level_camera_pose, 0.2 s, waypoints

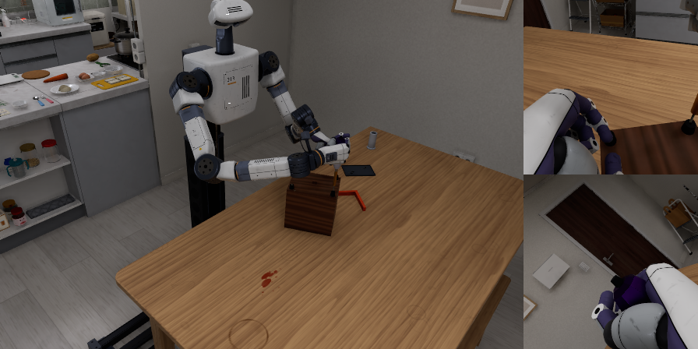R 311 673 1337, 39 -4 92, 91 -12 -39, 0, tips 35 65 102, 20 38 68, 5 36 68, -9 32 64, -21 30 63. L 275 828 1398, -3 87 -50, -100 0 6, 4, tips 17 -33 106, 18 -61 108, 6 -44 74, -10 -40 66, -21 -39 59. Base. Camera 1065, 1 53 85, 100 -2 0
R578668584539496592591488461000t500500500i500500500m500500500r500500500l500500500 L569707599497587450400500506004t500500500i500500500m500500500r500500500l500500500 B500500500

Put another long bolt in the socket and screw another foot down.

R577669584539496592591488461000t499503498i502509488m501509489r499512488l499509485 L569707600497587450400500506005l500500499
